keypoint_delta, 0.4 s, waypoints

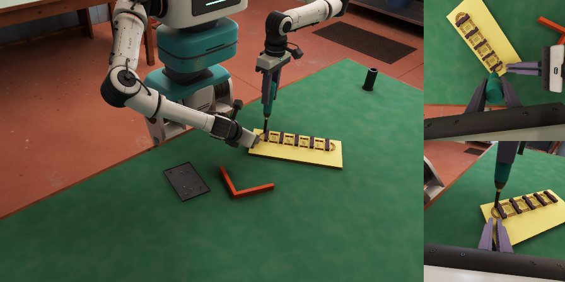R 160 825 1027, 50 64 58, 76 0 -65, 8. L 201 689 1077, 0 100 0, -65 0 -76, 35. Base. Camera 854, 1 63 78, 100 -1 0

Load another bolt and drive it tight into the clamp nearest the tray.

R499503500496502503503502497 L501505499506500508492499492
